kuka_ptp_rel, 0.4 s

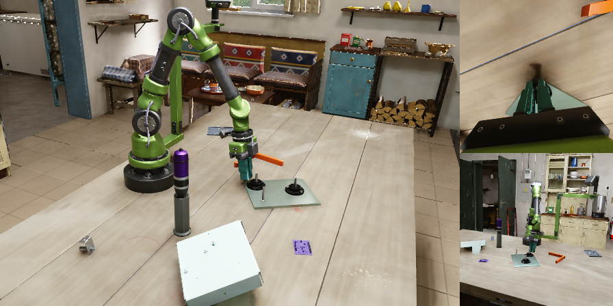R joints -32 15 -6 135 -19 26 43, 292 122 797, 17 -3 -98, 18 98 0, 11. Camera 668 -895 1361, -36 84 -41, 91 41 4

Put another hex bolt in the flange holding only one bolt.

PTP_REL {A1 0.21, A2 -1.62, A3 0.22, A4 -0.19, A5 -0.12, A6 2.09, A7 -1.14}
GRIP(24.2)
